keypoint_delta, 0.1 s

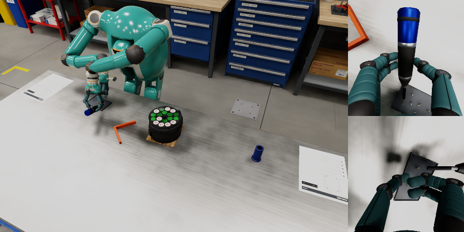R -454 970 1274, -4 95 -32, -12 -33 -94, 0, tips 0 0 145, 12 11 108, -12 11 109. L -474 921 1086, -6 90 -44, -99 0 13, 28, tips 0 23 145, 12 -22 146, -12 -22 146. Base. Camera 1007, 0 67 74, 100 1 0

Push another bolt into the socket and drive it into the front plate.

R501504492501499499501499499t500500500i500501500m500500500 L503501504515500497485500501t500476490i500520492m500518493 B500500500
